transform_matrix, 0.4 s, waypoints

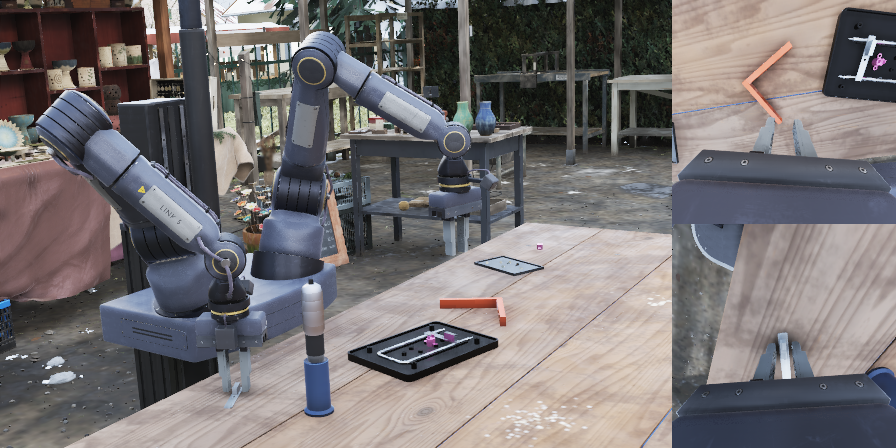R 296 -295 17, 0 0 -100, 88 48 0, 22. L 432 245 143, 0 0 -100, -24 -97 0, 26. Base. Camera 1277 -1310 583, -58 79 -21, 81 58 -6
right matrix: -0.478 0.878 -0.002 0.296 0.878 0.478 0.005 -0.295 0.005 0.001 -1.000 0.017; gripper: 0.022
left matrix: 0.970 -0.244 0.003 0.432 -0.244 -0.970 -0.002 0.245 0.003 0.001 -1.000 0.143; gripper: 0.026
base: 0.000 0.000 0.000

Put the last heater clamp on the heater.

right matrix: -0.471 0.882 0.000 0.296 0.882 0.471 0.003 -0.295 0.002 0.001 -1.000 0.017; gripper: 0.000
left matrix: 0.968 -0.252 0.000 0.431 -0.252 -0.968 0.002 0.245 0.000 -0.002 -1.000 0.143
